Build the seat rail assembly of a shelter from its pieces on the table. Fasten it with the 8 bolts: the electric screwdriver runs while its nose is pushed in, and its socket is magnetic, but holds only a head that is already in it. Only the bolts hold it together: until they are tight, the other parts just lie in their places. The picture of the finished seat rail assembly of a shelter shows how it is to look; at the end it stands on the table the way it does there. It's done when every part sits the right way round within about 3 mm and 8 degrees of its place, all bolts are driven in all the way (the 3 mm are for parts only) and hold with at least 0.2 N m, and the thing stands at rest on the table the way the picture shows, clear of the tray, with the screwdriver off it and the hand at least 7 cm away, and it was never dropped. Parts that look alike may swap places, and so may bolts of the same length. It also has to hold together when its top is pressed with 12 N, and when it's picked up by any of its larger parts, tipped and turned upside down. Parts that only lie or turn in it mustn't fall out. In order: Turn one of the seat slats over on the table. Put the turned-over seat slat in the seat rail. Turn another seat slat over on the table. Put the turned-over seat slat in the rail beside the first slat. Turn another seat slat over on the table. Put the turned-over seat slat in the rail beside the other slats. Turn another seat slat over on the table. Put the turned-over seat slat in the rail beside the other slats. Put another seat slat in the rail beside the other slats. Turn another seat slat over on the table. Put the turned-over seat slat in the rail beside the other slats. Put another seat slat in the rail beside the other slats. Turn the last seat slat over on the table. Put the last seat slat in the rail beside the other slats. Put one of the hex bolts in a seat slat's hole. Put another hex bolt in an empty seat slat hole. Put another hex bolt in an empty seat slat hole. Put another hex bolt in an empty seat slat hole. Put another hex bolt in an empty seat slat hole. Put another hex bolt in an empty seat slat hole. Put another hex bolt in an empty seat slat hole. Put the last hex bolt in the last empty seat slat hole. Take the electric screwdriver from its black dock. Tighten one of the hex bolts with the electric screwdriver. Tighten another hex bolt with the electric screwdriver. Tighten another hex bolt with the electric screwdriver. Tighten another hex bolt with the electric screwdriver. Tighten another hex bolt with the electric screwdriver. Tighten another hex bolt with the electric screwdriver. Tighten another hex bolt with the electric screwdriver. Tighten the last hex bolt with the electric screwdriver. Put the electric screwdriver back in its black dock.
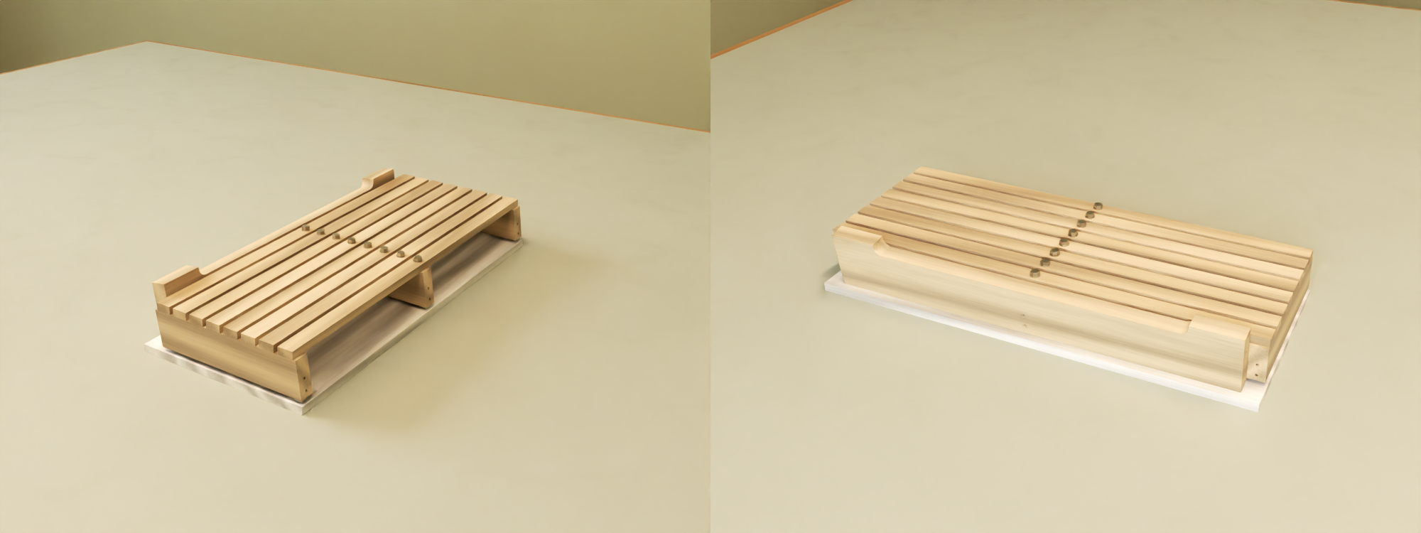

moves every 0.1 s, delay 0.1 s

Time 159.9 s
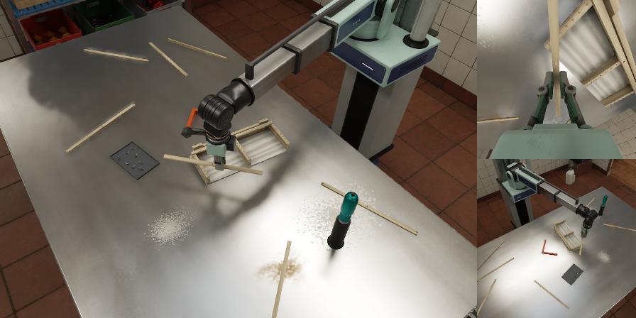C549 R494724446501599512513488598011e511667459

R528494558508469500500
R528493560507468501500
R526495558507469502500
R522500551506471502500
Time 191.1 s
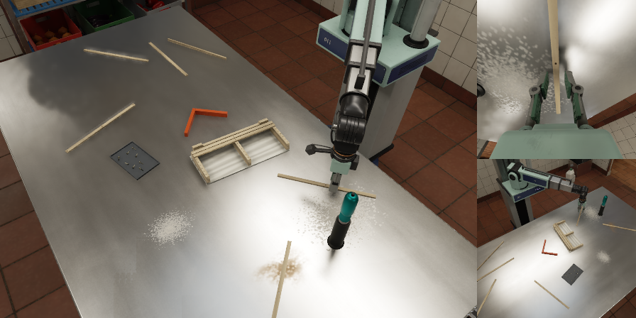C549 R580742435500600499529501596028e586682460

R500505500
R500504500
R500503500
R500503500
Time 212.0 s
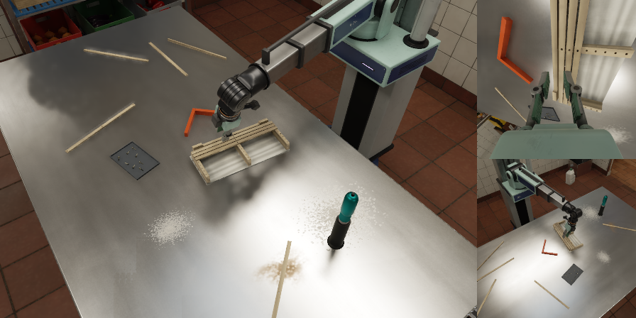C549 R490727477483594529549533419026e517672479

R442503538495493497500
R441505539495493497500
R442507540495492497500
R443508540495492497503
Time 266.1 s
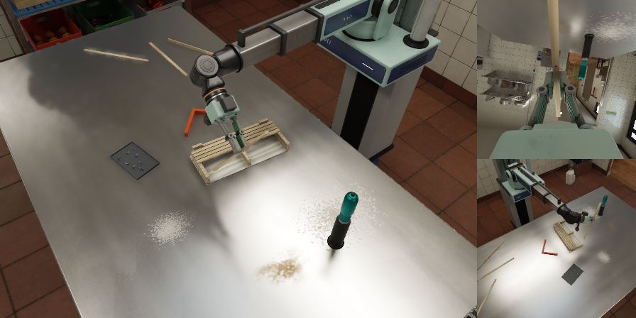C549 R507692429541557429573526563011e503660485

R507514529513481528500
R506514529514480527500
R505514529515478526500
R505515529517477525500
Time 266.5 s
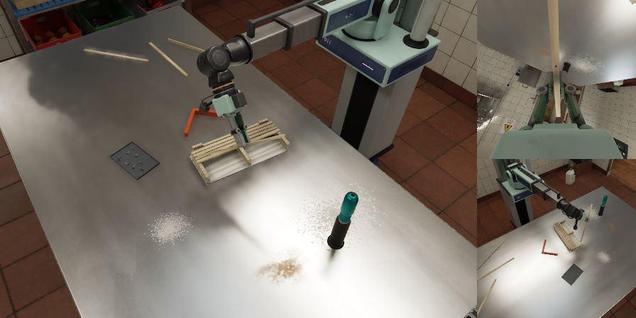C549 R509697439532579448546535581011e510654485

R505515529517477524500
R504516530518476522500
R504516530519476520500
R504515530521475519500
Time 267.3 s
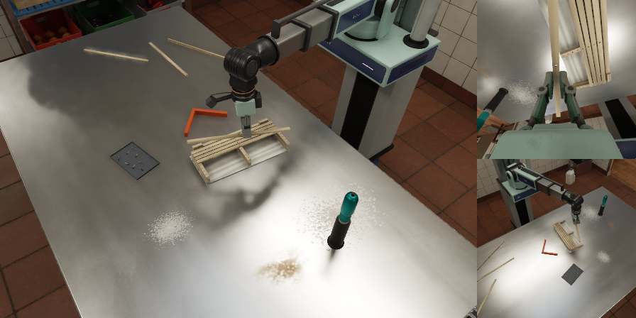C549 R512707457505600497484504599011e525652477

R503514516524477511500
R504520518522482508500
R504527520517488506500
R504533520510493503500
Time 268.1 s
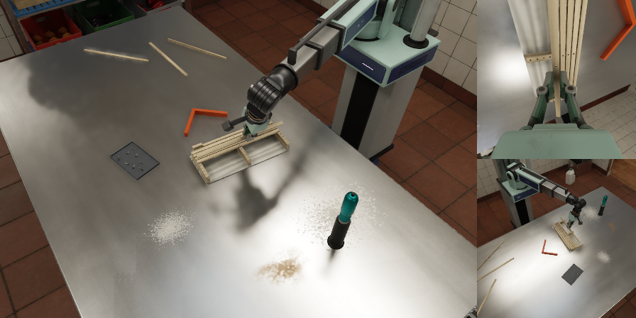C549 R514724469484593532455464582011e537670471

R500518502
R500511501
hold
hold
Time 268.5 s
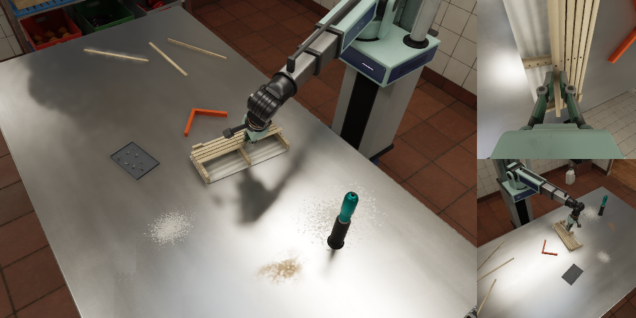C549 R514731470484594532455465582011e537676472

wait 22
R500502501
R500505501
R500507501
R500508501500500501500
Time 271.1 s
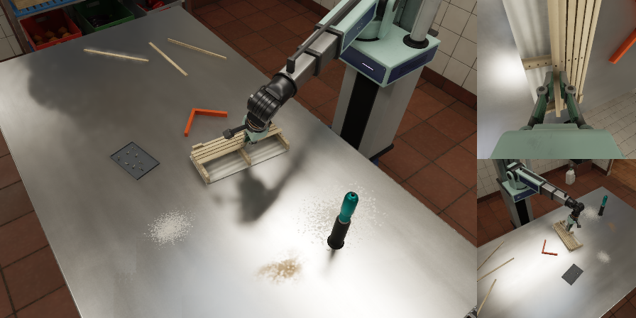C549 R514732471484594532455465582011e537677472

R500507501
R501507501
R501505500
R501504500
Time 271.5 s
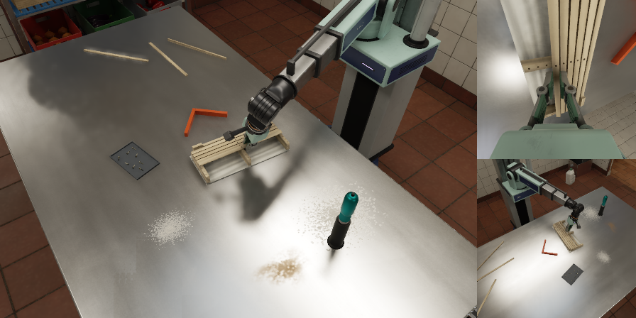C549 R514735471483593532455464582011e538679473

R501502500
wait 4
R500501500499500500500
hold
hold
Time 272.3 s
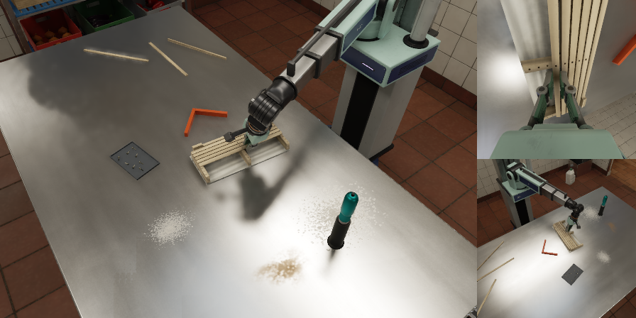C549 R514735471483593532455464582011e538680473

hold
R500501500500500500515
R500501500500500500506
hold
hold
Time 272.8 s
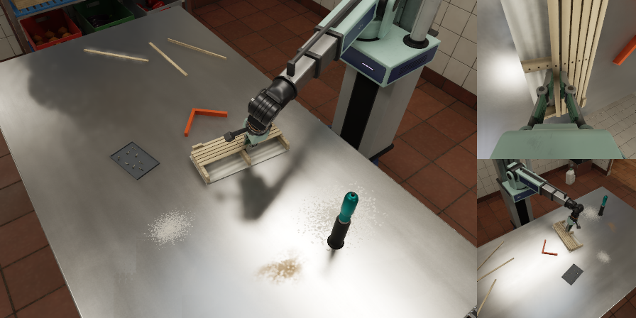C549 R514736471484594531455465582026e538680473

hold
hold
hold
R500498500
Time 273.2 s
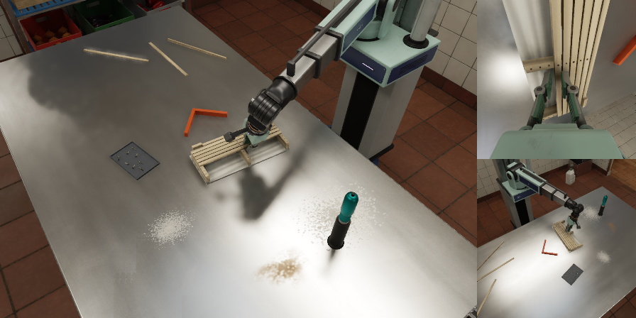C549 R514735471483594531455465582017e538680473

R500496500500500500505
R500493500
R500491501
R500493501
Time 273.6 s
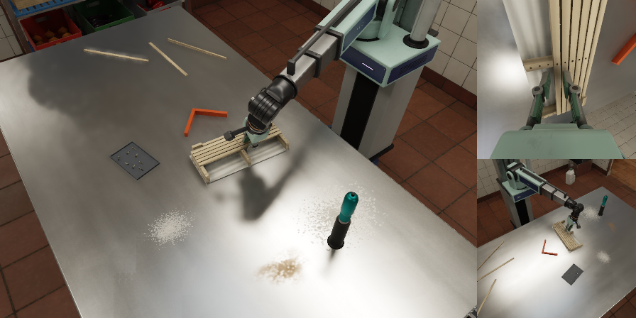C549 R514734471483594531455465582022e538678473

hold
R500499500
hold
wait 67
R499494501
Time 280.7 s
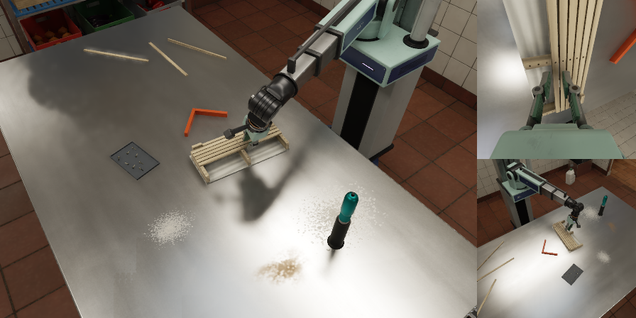C549 R514733471483594531455465582022e538677473

R497485503
R492480512499504500500
R486481524498509499500
R479489538497515499500
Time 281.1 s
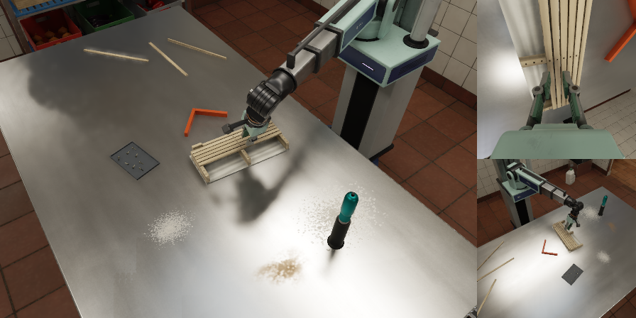C549 R513728473484594531457465583022e537674474

R474497548496518498500
R471502555495520499500
R469504558495520499505
R468505558495520499500
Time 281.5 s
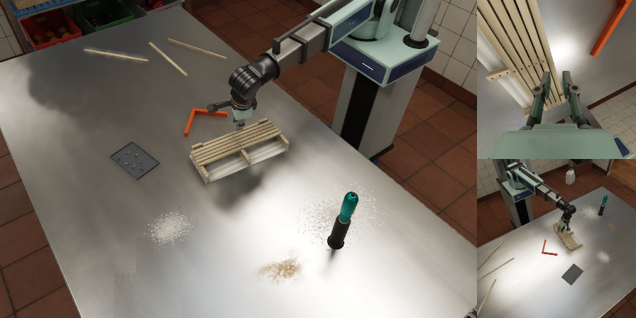C549 R504727489492596529475470592022e527671488

R468506556495521499500
R468507556495521500496
R469506556495521501500
R469506557495520501500
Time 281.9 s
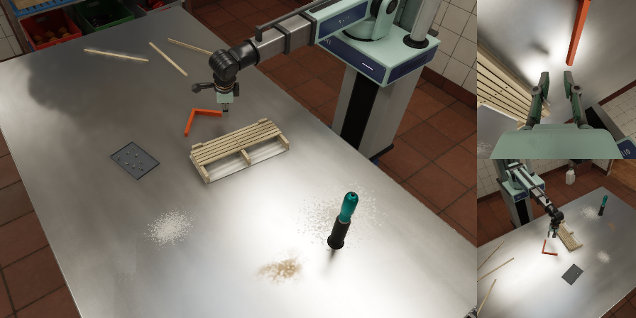C549 R493729509500597523498477597024e514672507

R469507556495520501500
R469507555495520501500
R469507554495521501500
R469506555496521502500
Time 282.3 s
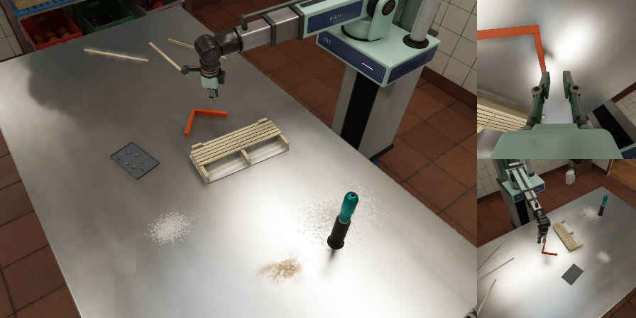C549 R481731530504599516525484596024e501674531

R467505556496521502504
R467504557496520503500
R468503557496520503500
R469503556496520503497
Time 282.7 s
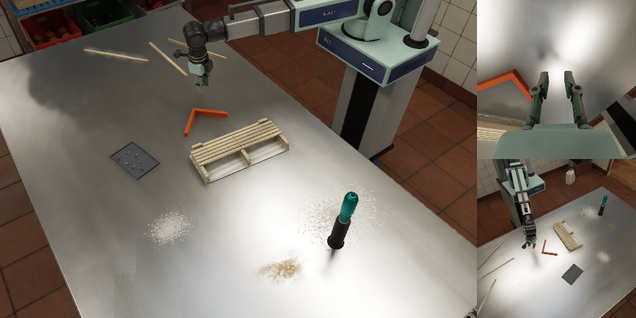C549 R471733547505599510545489589028e493674545

R469504556496521503500
R469505554496520503500
R470505552497519504500
R473505546497517504500
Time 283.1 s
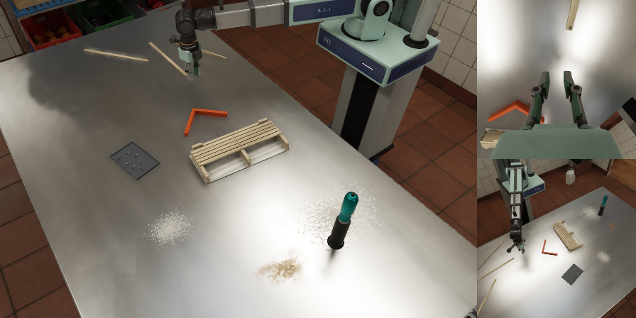C549 R461734565503600504565495576026e484675564

R477504539498515503500
R482504530499511502500
R487503521499508502500
R492502513
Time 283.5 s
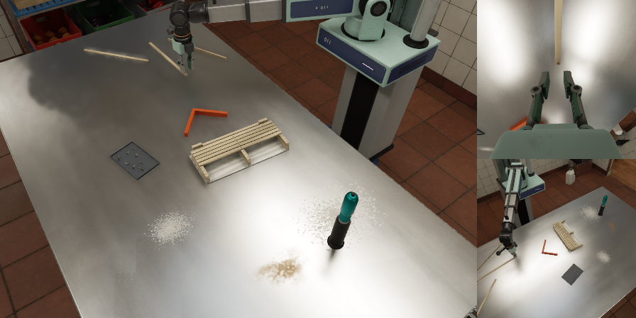C549 R452736579500600501577500563026e477677579

hold
R499501502
hold
hold
hold
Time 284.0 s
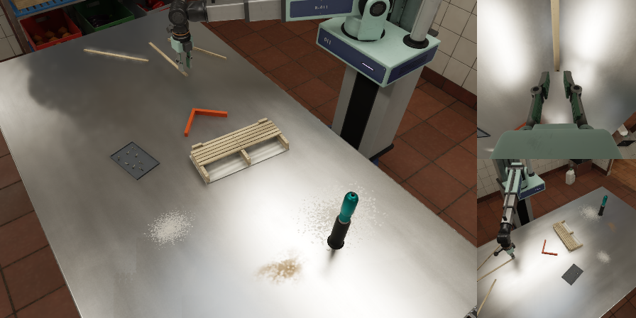C549 R452736581499600500578500562026e476677581

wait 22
R500500500500501500503
R500504500500501500503
R501509499500501500497
R501513499
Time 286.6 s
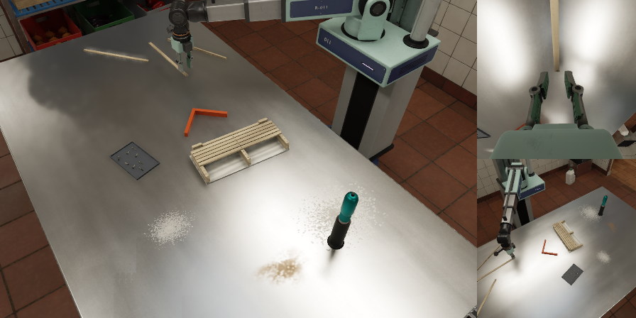C549 R452737581499600500579500562029e476677581

R501514498
R501513499
R501512499
R501511499
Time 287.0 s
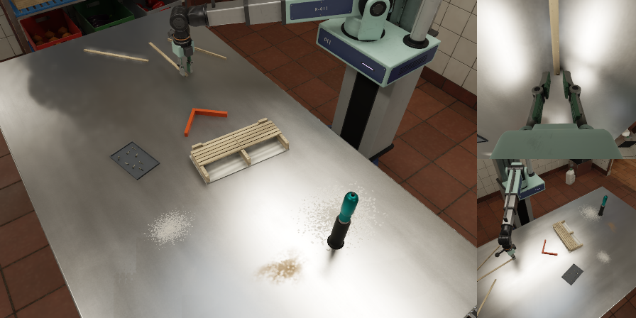C549 R452742580499600500579500561023e476682581

R500510500
R500507500
R500505500
hold
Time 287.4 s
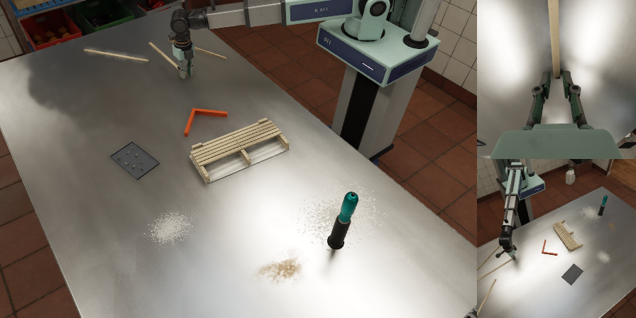C549 R452745580499600500579500561023e476684581

hold
R500501500500500500487
hold
hold
R500501500500500500497
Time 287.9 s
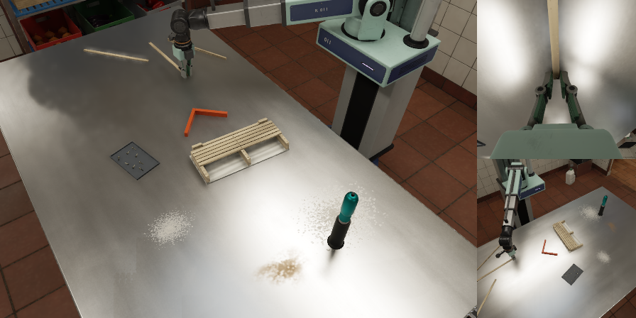C549 R452745580499600500579500561011e476684581

hold
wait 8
R500499500
R500488500497500498500
R501472500493501495500
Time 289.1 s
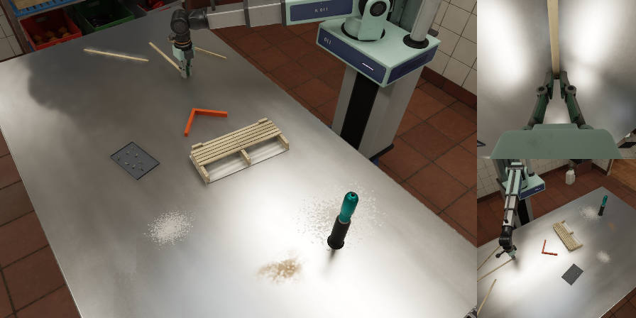C549 R452745580499600500579500561011e476684581

R499453500489501492500
R498441499486502489500
R495435496483505488500
R494434492481508486500
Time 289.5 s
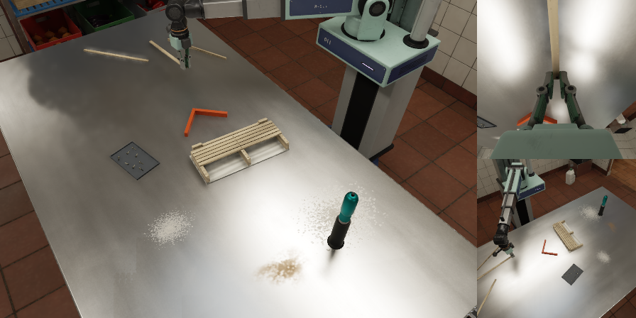C549 R452732580507599490580500560011e472674586

R495434486479512486500
R496434479477515486500
R497435473475518487500
R498436467474520488500
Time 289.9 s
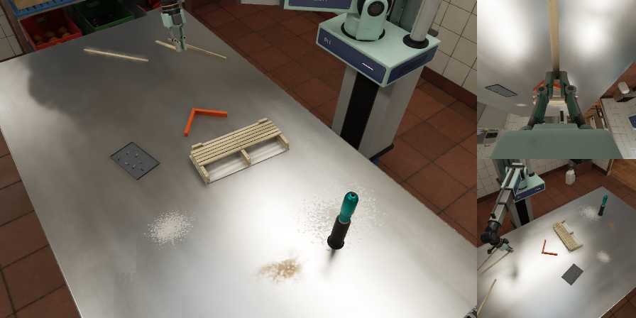C549 R450707575520590462588501547011e463655596

R498439461472521489500
R499442456471522490500
R499446451470523492500
R498450448469522494500
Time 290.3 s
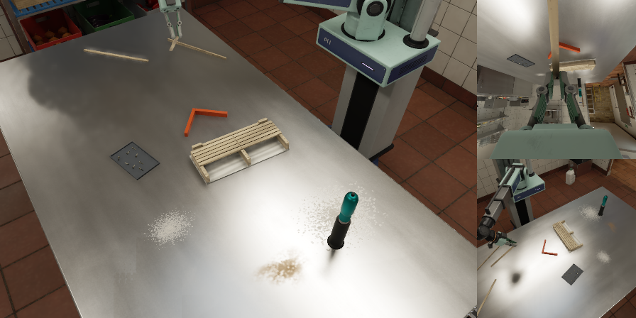C549 R449686561516571431597501524011e465648598

R499456445469520496500
R498463442468517497500
R497472438467513498500
R495480434467509499500
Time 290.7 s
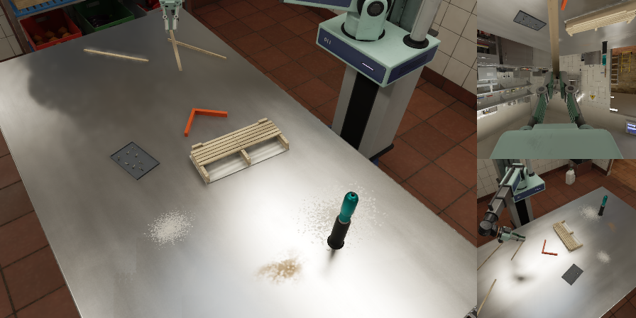C549 R449673545503546411600501504011e471650594

R494489432467505500500
R495496432468503500500
R494503437471502501500
R494508445474501501500
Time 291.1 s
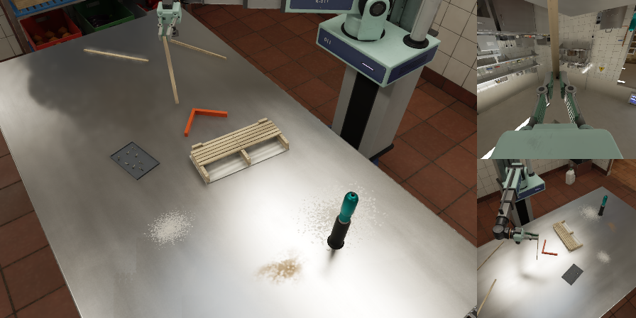C549 R447668520496506400600500496011e474667575

R495511455479501501500
R496513465483501500500
R498512478489501500500
R500512491494500500500
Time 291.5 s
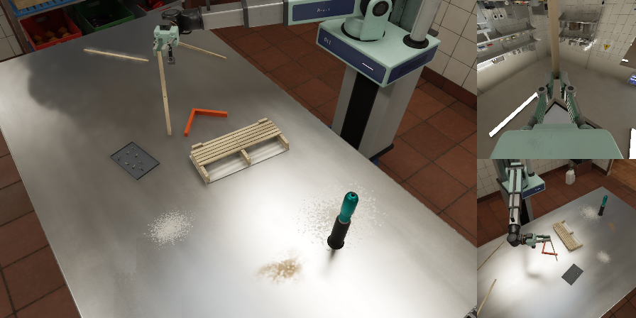C549 R446671505495482402600500495011e472681563

R500511508500500500500
R501511520506500500500
R501510528510500499500
R501511531513500499507
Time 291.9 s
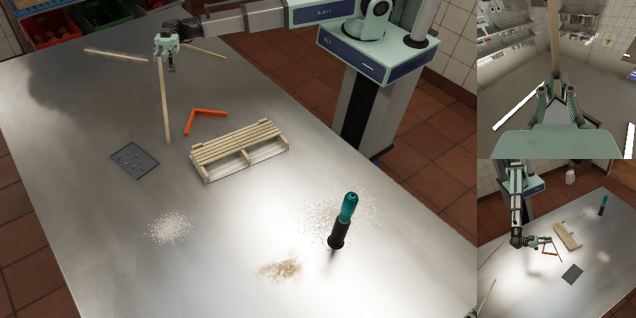C549 R446674506495480402600500495011e472683565

R500513532515500499500
R501515536519500499500
R501520544525500499500
R502526552532500499500
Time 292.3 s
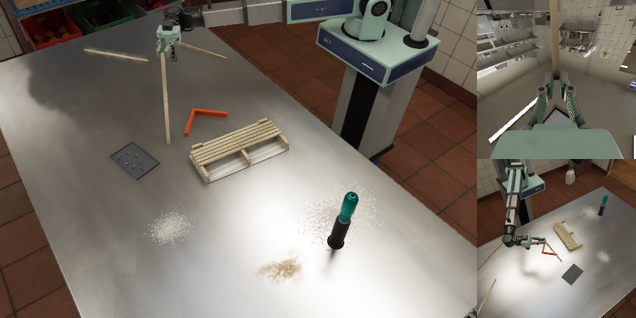C549 R446678517495496400600500495012e473678575

R503530555537500498500
R504532553540500498500
R504535548541500498500
R504538543541500498500
